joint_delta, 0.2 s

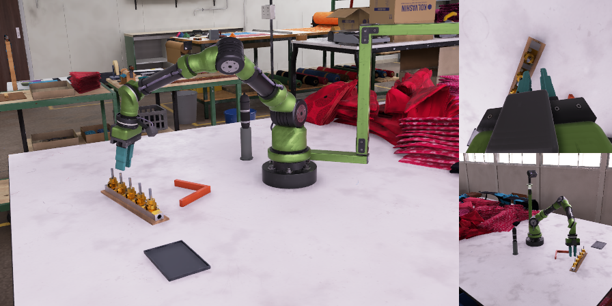R joints 16 50 -63 93 31 64 -21, 248 -436 95, 1 -23 -97, -100 -5 0, 22. Camera 1451 399 540, -89 -36 -29, -37 93 -4

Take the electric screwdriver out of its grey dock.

R505470463523470521520500
